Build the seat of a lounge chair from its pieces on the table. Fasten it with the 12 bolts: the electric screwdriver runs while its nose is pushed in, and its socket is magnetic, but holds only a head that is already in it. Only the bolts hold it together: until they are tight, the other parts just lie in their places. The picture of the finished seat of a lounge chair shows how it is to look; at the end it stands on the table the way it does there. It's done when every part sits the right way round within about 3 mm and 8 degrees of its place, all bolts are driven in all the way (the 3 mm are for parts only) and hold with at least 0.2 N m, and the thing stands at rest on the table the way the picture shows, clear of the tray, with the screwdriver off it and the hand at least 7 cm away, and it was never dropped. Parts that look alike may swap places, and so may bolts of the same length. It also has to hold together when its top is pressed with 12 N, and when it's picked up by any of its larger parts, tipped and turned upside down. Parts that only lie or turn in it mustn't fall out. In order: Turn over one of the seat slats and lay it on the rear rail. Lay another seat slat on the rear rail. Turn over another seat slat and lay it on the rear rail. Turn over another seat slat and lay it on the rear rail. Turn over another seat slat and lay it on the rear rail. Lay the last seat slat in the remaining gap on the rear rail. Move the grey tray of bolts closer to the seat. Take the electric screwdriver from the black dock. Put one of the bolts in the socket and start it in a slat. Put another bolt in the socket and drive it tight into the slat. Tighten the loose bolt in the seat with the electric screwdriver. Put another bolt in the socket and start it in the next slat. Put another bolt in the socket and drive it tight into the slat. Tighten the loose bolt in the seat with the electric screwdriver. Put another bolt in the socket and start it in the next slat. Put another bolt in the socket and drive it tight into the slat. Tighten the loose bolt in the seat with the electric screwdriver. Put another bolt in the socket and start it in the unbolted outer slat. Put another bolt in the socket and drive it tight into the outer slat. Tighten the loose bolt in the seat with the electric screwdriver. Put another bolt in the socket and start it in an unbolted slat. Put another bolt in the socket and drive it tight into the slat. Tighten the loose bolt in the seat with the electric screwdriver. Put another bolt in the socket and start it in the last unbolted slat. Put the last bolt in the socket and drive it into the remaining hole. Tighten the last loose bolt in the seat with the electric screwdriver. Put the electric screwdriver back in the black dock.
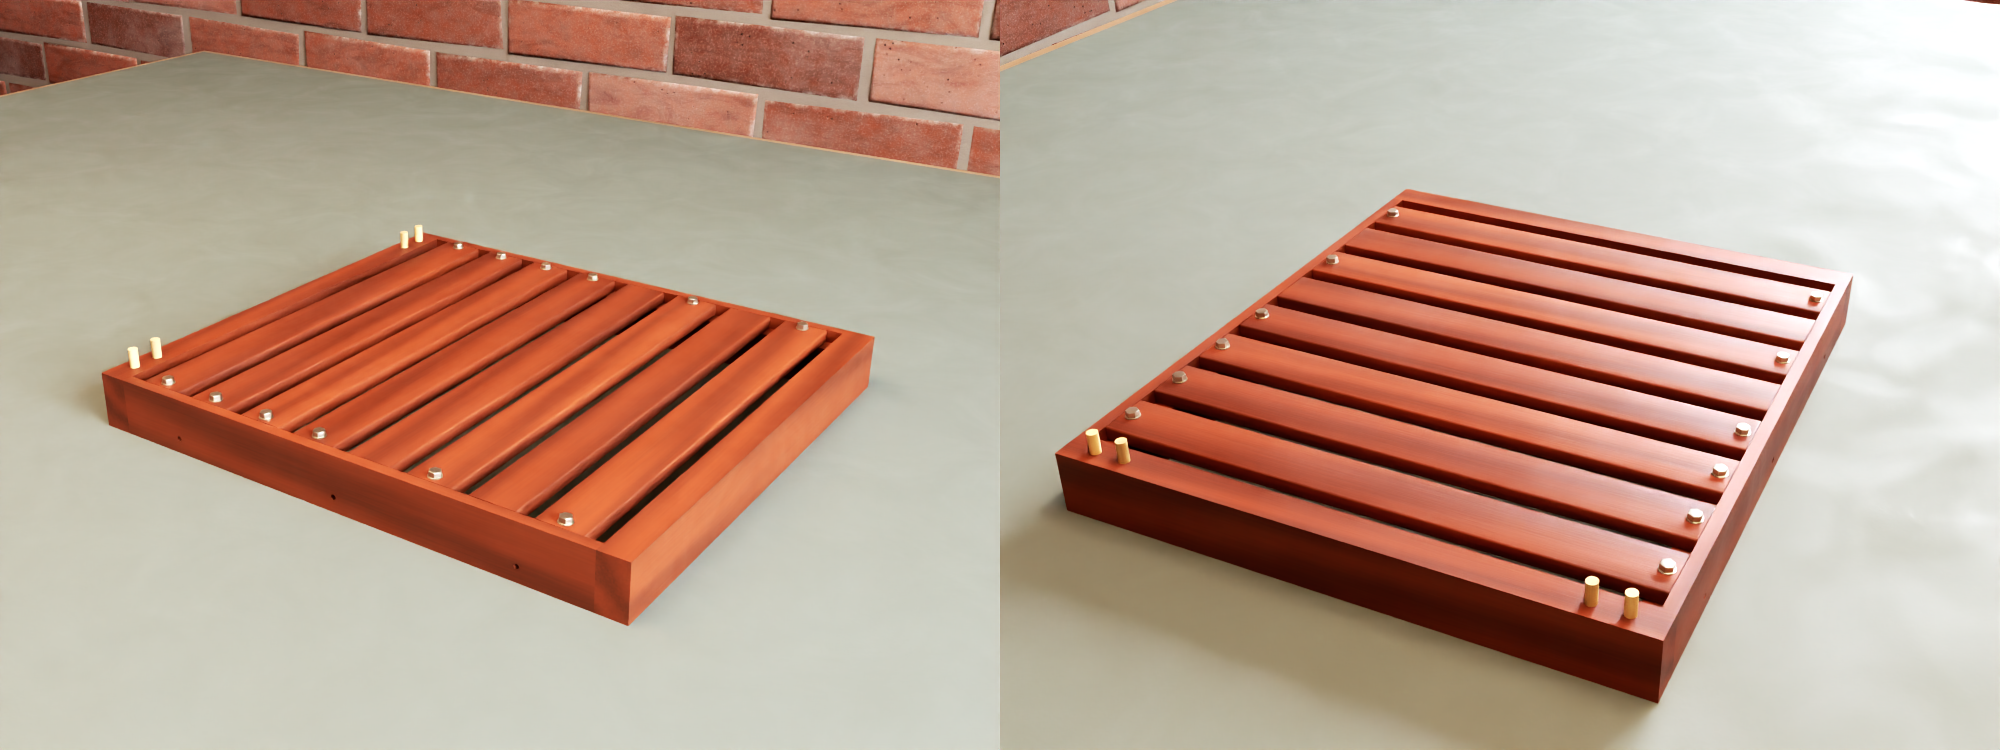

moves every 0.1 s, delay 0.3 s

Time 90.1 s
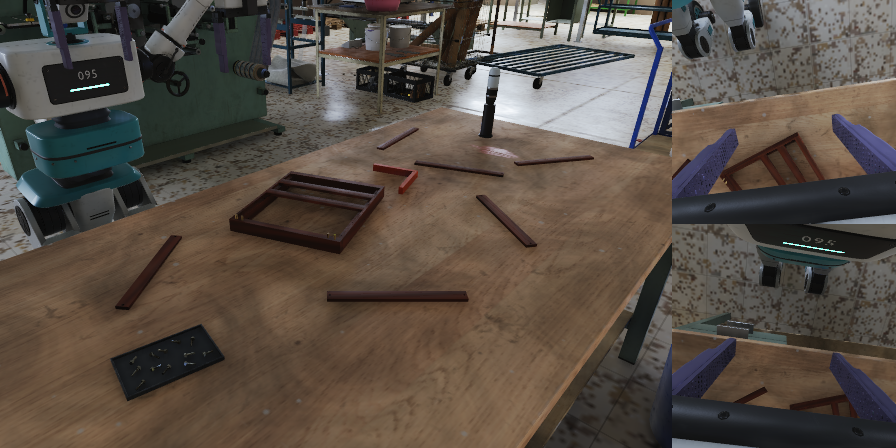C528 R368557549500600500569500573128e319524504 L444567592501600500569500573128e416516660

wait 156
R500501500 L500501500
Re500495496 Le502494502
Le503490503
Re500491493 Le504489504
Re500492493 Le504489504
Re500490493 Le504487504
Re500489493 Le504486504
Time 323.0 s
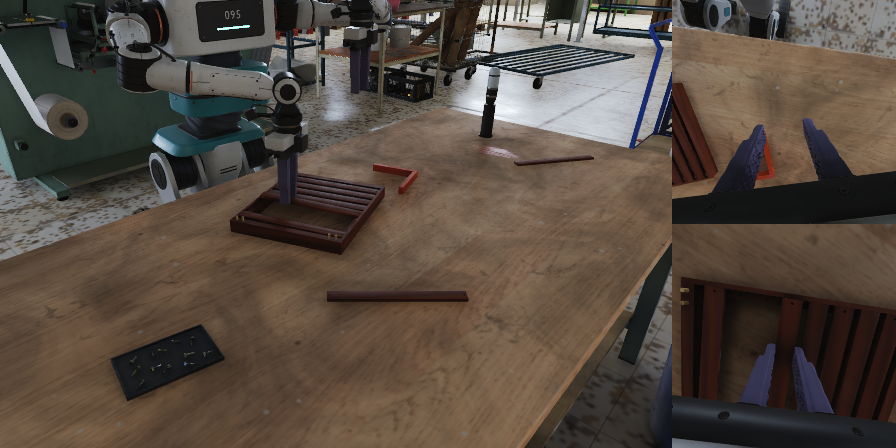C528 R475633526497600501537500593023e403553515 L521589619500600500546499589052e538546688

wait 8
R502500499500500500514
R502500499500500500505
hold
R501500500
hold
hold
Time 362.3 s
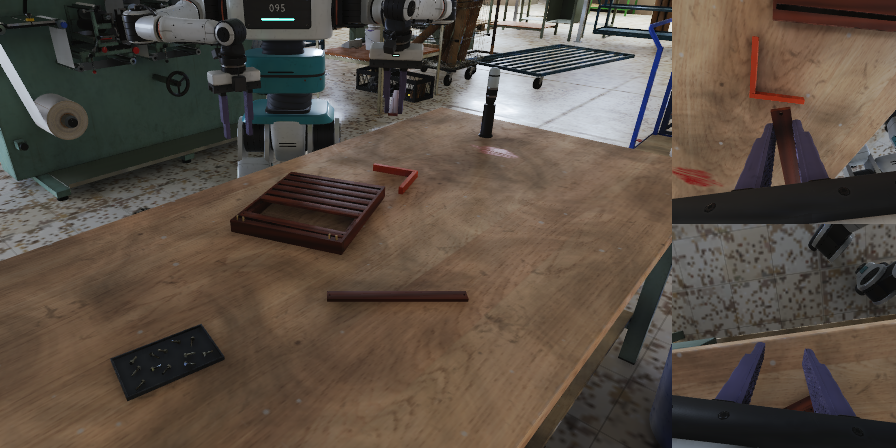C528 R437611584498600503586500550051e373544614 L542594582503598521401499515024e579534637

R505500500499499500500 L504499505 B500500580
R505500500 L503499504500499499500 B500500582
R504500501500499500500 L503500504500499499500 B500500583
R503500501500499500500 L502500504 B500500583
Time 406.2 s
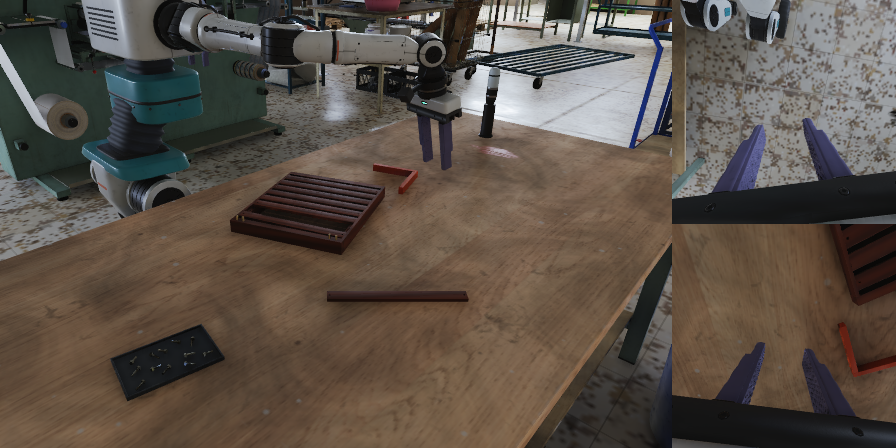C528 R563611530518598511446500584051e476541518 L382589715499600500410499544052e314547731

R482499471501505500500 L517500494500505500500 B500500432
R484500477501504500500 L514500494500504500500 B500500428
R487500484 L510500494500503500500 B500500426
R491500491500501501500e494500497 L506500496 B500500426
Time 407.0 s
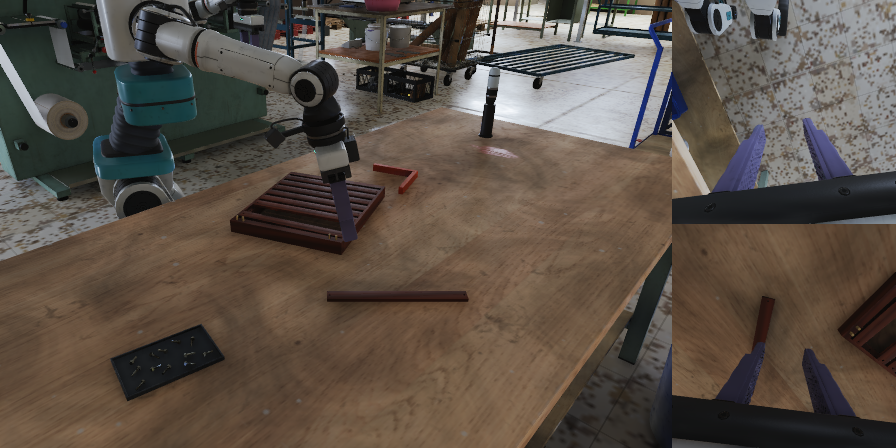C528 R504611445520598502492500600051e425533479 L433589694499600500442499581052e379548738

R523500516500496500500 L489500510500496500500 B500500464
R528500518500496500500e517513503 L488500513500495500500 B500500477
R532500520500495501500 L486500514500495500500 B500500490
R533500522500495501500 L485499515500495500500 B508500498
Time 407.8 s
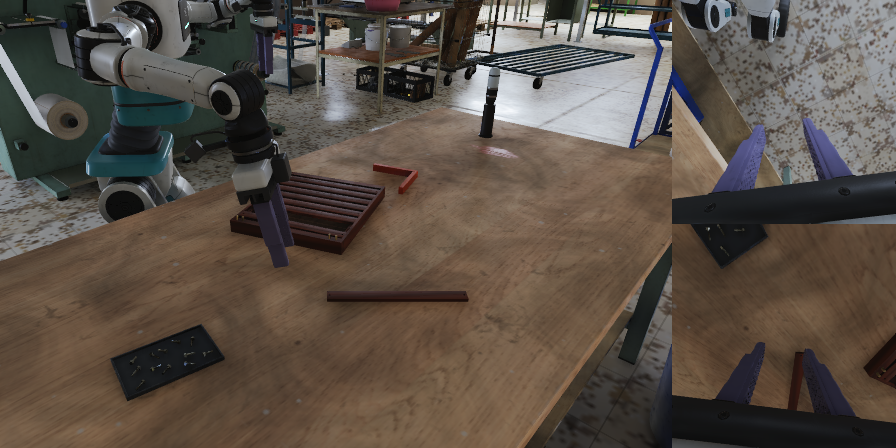C528 R485611430520598499505500600051e408540471 L444588686500600501452500588052e398547738

R500498501 L497499501
hold
hold
R499500499
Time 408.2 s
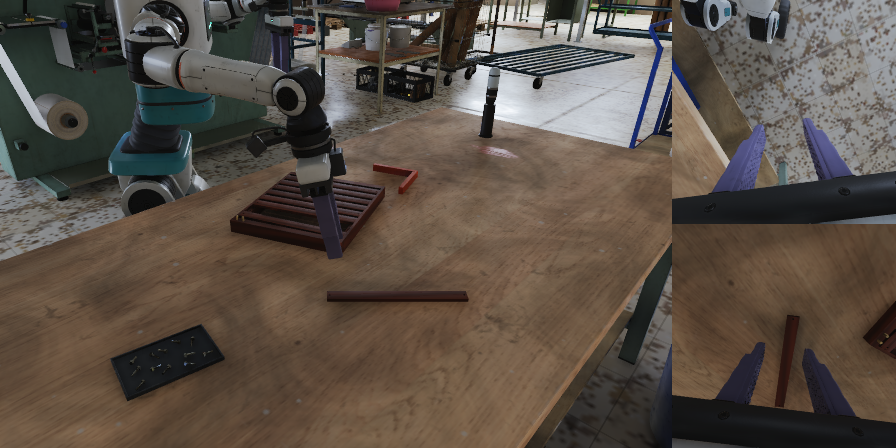C528 R504611436520598499502501600051e426541474 L456589690499600500450499587052e409547741

hold
hold
hold
hold
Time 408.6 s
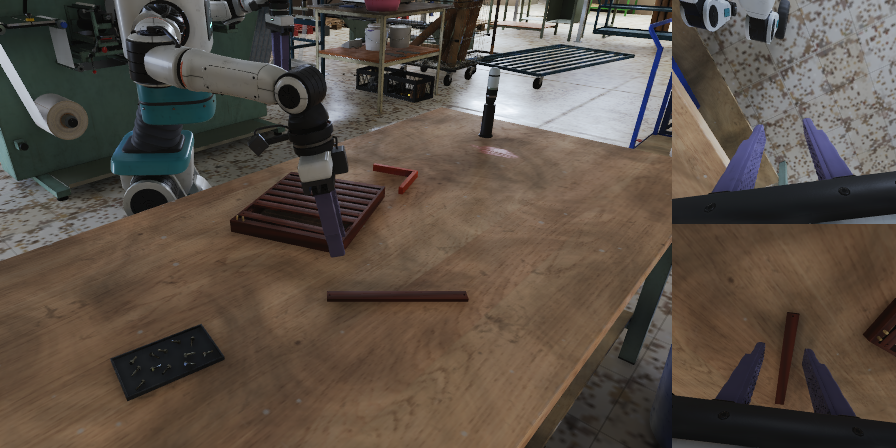C528 R505611436520598499502501600051e426541474 L457589690499600500450499587052e409547741

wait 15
R500501500
R501504501
R502509501
R503516502
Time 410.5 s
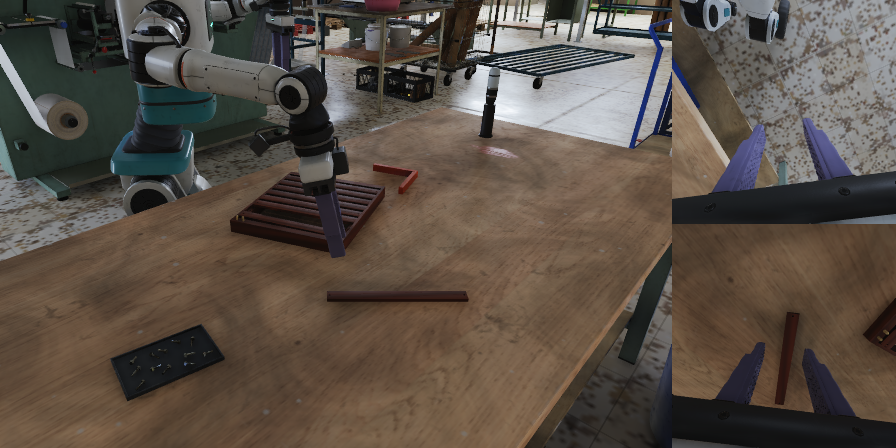C528 R505611436520598499502501600051e426541474 L457589690499600500450499587052e409547742

R504522503500499500500
R505527505
R506527506500499500500
R505523504
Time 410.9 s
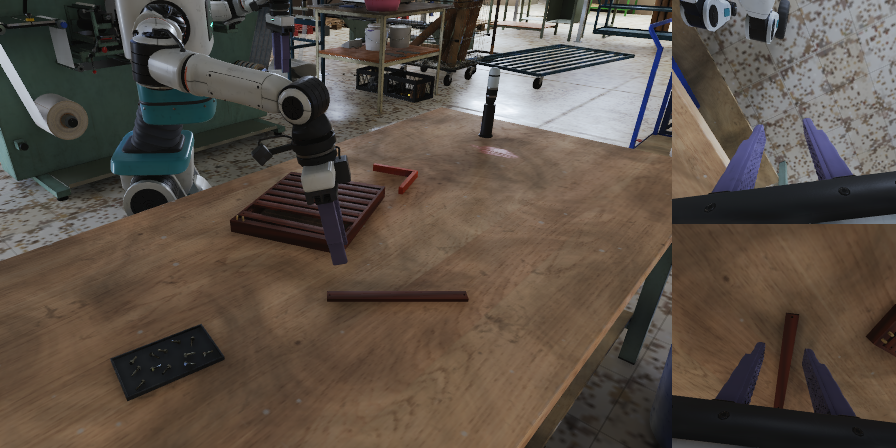C528 R506616437520598499502501600051e427542475 L457589691499600500450499587052e409547742

R503518503
R502511501
R500505500
R500501500
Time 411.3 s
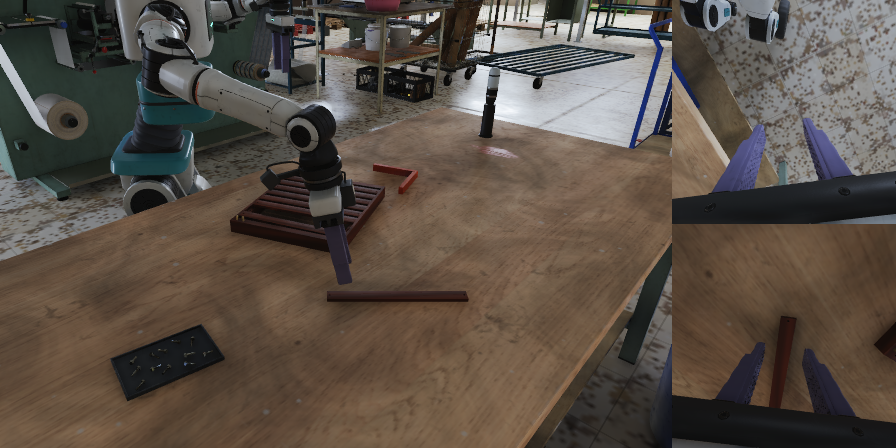C528 R508627439520598499501500600051e430545476 L457589690499600500450499587052e409547741

hold
hold
hold
hold
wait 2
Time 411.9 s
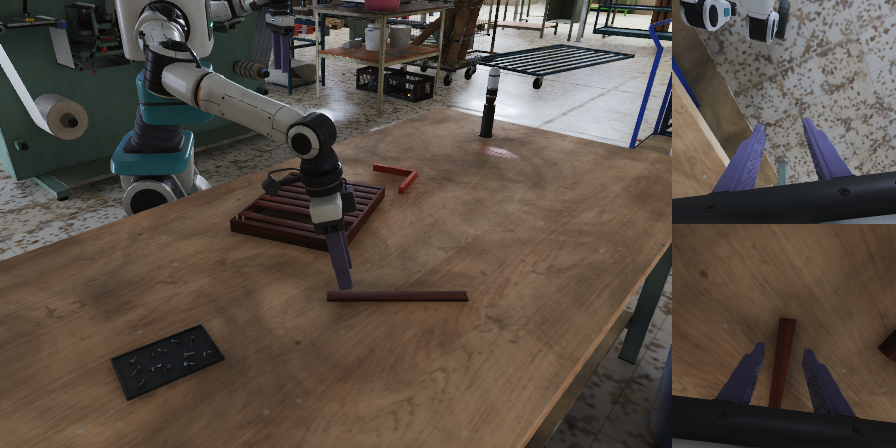C528 R508629439520598499501501600051e431546476 L457589691499600500450499587052e409547741

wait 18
R500503500
R500506500500499500500
R500512500
R499516500
R498517499
R499514499
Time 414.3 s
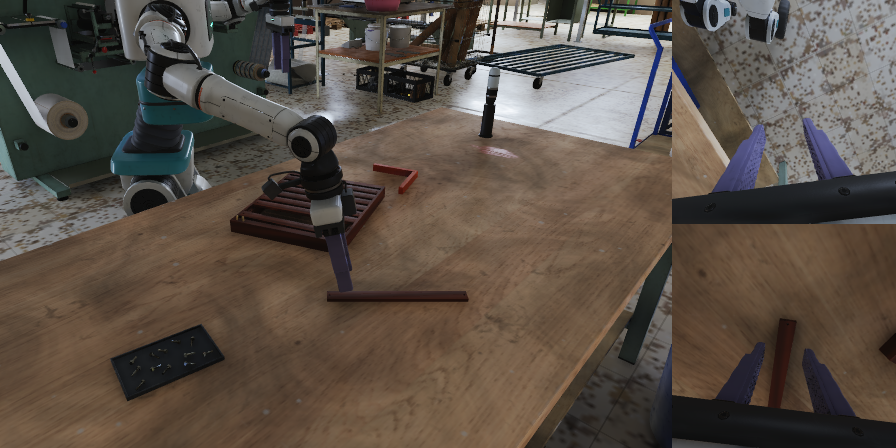C528 R508630439520598499500501600051e432547476 L457589691499600500450499587052e409547742

R499512500
R500509500
R500506500
R500504500
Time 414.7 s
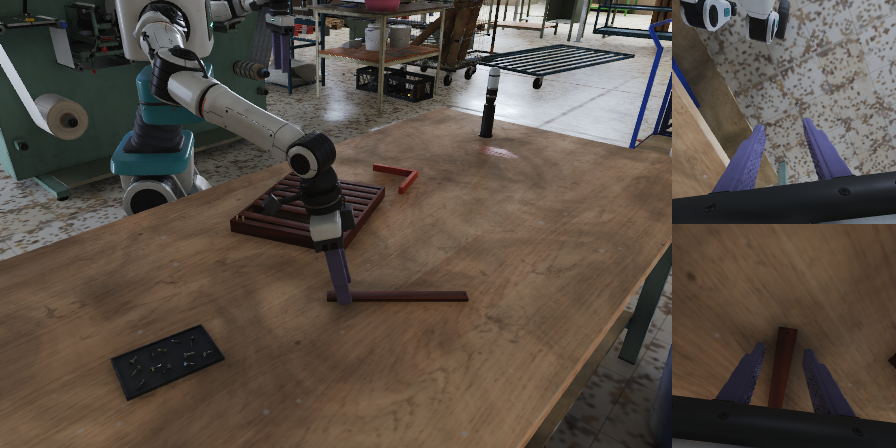C528 R508637439520598500500500600051e433549477 L457589690499600500450499587052e409547741

R500503500
hold
hold
hold
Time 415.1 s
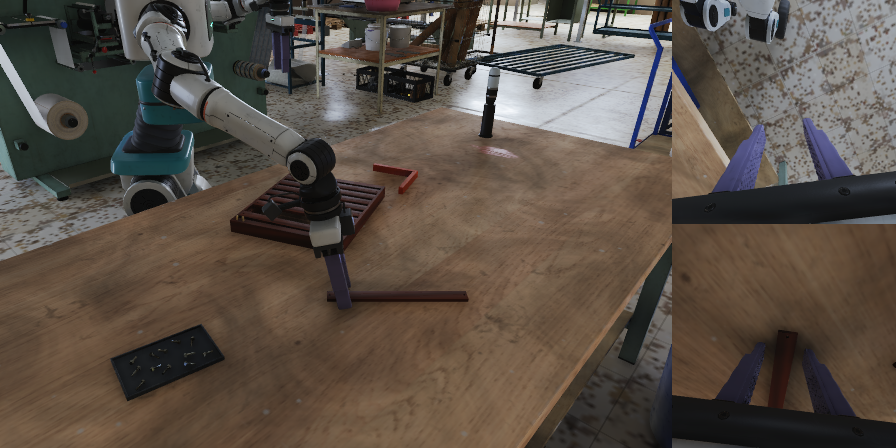C528 R508640439520598500500500600051e434551478 L457589691499600500450499587052e409547741

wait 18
R500501500
R500499500500500500460
R500499500500500500460
R500499500499500500460
hold
R499500500500500500465
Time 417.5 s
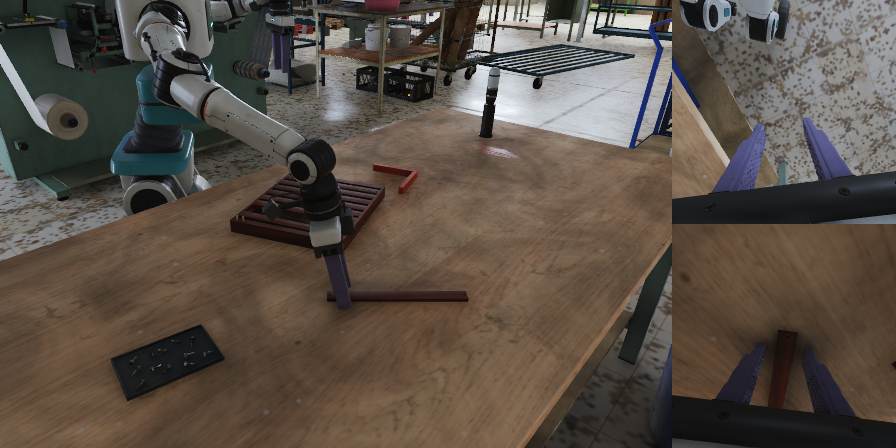C528 R508640439520598500500500600051e434551478 L457589690499600501450499587052e409547742

hold
hold
hold
hold
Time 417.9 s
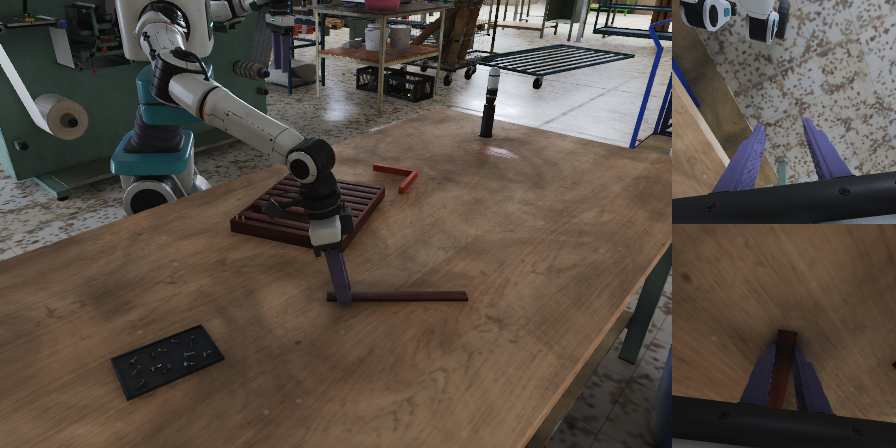C528 R508639439520598499500501600023e434550478 L457589691499600500450499587052e409547742

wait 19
R500498500
R500494500
R500488500500499500500
R500484501500497500500
R500481505500492500500
R501480512500486500500
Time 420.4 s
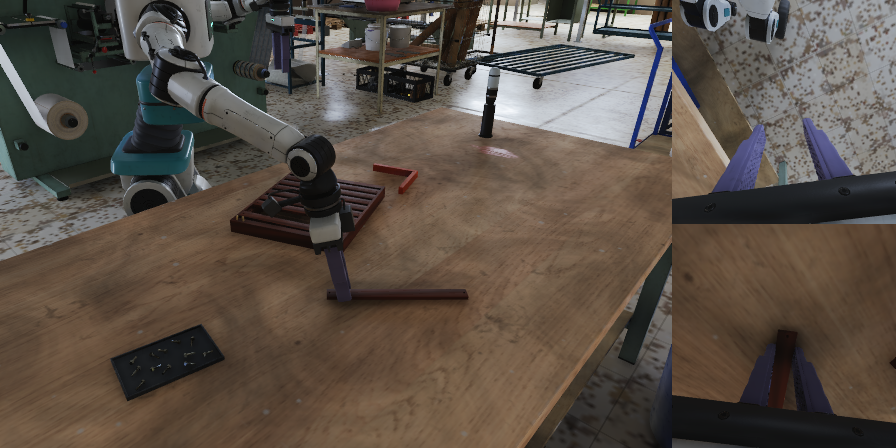C528 R508638439520598499500501600023e433550477 L457589690499600501450499587052e409547742

R501483518500477499500
R501487525501468499500
R500492530500462500500
R501494533500458500500
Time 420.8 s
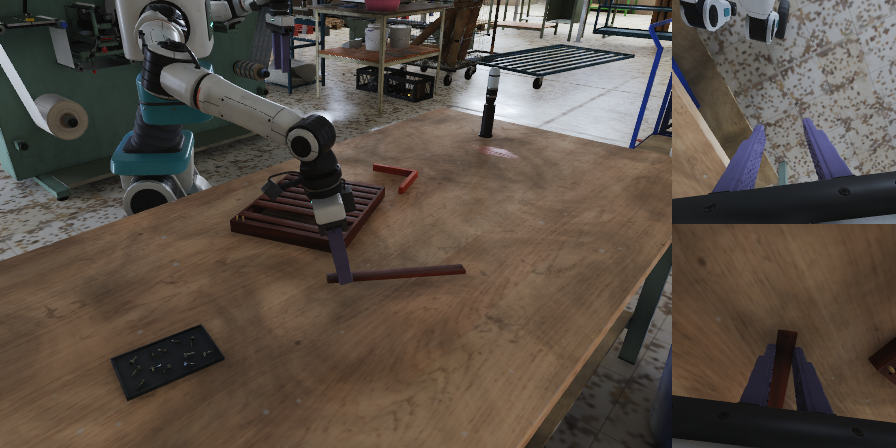C528 R508629443520598502483501599023e430546476 L457589691499600501450499587052e409547742

R500495534500456500500
R499496534500456500500
R499497533500456500500
R499497533500456500500
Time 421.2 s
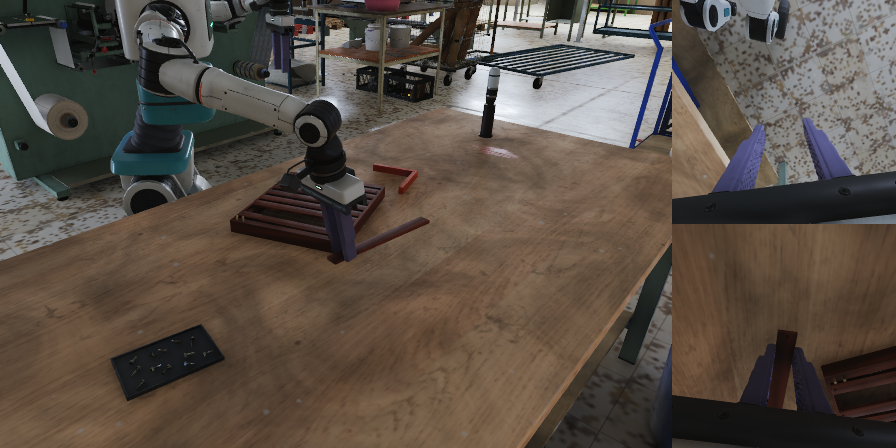C528 R508626456516598514431501572023e429545476 L457589691499600501450499587052e409547741

R499496532500456500500
R499496531500456500500
R499496532500455500500
R499496531499456500500e512500505
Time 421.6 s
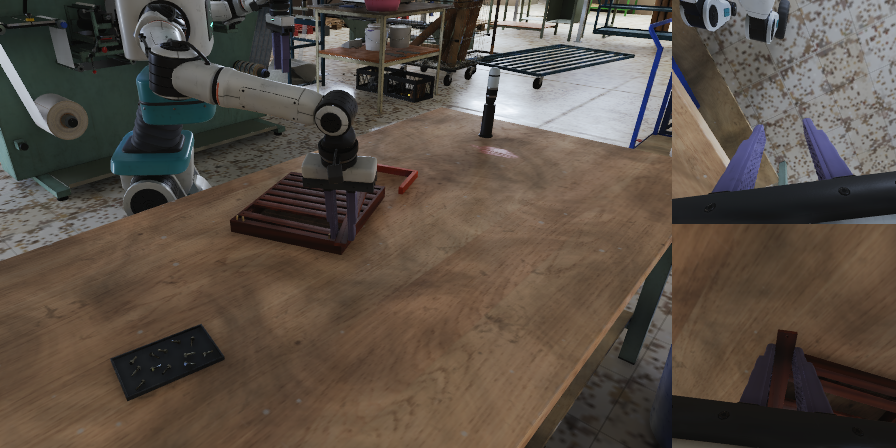C528 R507625468505598520402501521023e433546477 L457589690499600501450499587052e409547741

R499496530499457500500
R499497529500457500500
R499501525500462500500
R500504521500468500500
